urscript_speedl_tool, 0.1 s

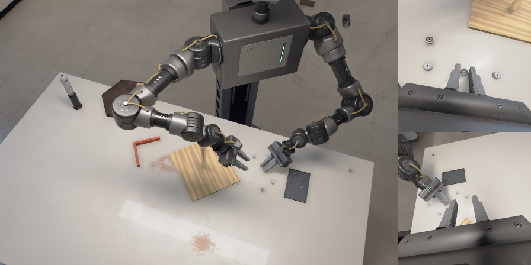R 149 1173 643, 69 71 -17, -24 1 -97, 32. L 262 1384 738, -64 71 -29, -41 0 91, 19. Base. Camera 1402, -2 83 56, 100 3 0

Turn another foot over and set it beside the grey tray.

speedl(in_tool([0.000, 0.000, 0.000, 0.00, 0.00, 0.00]), a=5) # right
rq_move(181) # right
speedl(in_tool([0.000, 0.000, 0.000, 0.00, 0.00, 0.00]), a=5) # left
rq_move(223) # left
set_base([0.000, 0.000, 0.00])
